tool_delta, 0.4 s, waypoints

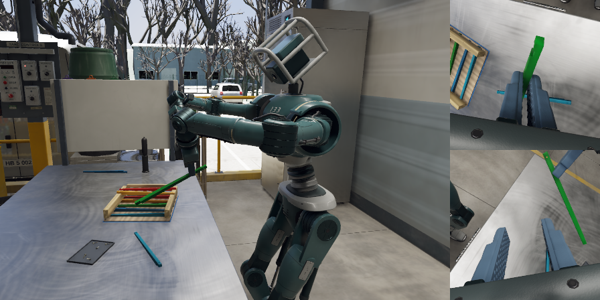R -144 231 1275, 32 60 -73, -61 -46 -64, 38. L -107 313 1046, 4 87 48, 25 46 -85, 7. Base. Camera 1387, 0 22 97, 100 -1 0

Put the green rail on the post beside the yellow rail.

R549504523488514504500 L571429470519523517493 B500500500
